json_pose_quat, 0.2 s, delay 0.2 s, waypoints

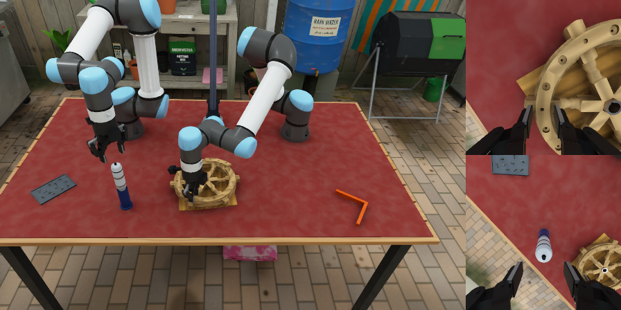R 541 -332 272, 0 -1 -100, -77 64 -1, 62. L 538 -66 66, 0 0 -100, -92 38 1, 34. Camera 1388 25 1001, -76 5 -65, 3 100 4
{"right": {"position": [0.541, -0.332, 0.272], "rotation": [0.001, 0.423, -0.906, 0.005], "gripper": 0.062}, "left": {"position": [0.538, -0.066, 0.066], "rotation": [0.001, 0.556, -0.831, -0.003], "gripper": 0.034}}

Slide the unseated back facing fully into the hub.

{"right": {"position": [0.541, -0.332, 0.273], "rotation": [0.002, 0.421, -0.907, 0.004]}, "left": {"position": [0.549, -0.046, 0.126], "rotation": [0.000, 0.562, -0.827, 0.002], "gripper": 0.038}}
